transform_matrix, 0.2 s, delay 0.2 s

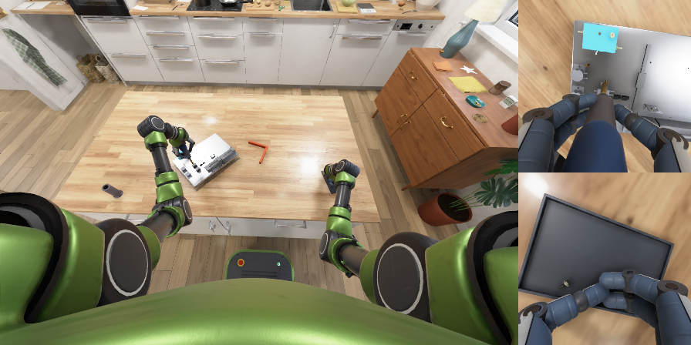R 552 -385 5, -1 -29 -96, -78 -60 19, 0, tips 0 -4 128, 12 4 130, -12 4 130. L 612 391 164, -1 3 -100, 75 -66 -3, 18, tips 0 16 144, 12 -17 146, -12 -20 146. Base. Camera 101 3 876, 50 2 -87, 4 -100 0
right matrix: 0.628 -0.778 -0.007 0.552 -0.746 -0.599 -0.289 -0.385 0.221 0.187 -0.957 0.005; gripper: 0.000; thumb: 0.000 -0.004 0.128; index: 0.012 0.004 0.130; middle: -0.012 0.004 0.130
left matrix: 0.658 0.753 -0.010 0.612 0.753 -0.658 0.029 0.391 0.016 -0.027 -1.000 0.164; gripper: 0.018; thumb: 0.000 0.016 0.144; index: 0.012 -0.017 0.146; middle: -0.012 -0.020 0.146
base: 0.000 0.000 0.000

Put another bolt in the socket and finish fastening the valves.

right matrix: 0.628 -0.778 -0.007 0.551 -0.746 -0.599 -0.290 -0.386 0.222 0.187 -0.957 0.022; thumb: 0.000 -0.001 0.126; index: 0.012 0.002 0.129; middle: -0.012 0.001 0.129
left matrix: 0.658 0.753 -0.009 0.613 0.753 -0.658 0.030 0.391 0.016 -0.027 -1.000 0.158; gripper: 0.003; thumb: 0.000 -0.011 0.129; index: 0.012 0.005 0.136; middle: -0.012 0.007 0.135
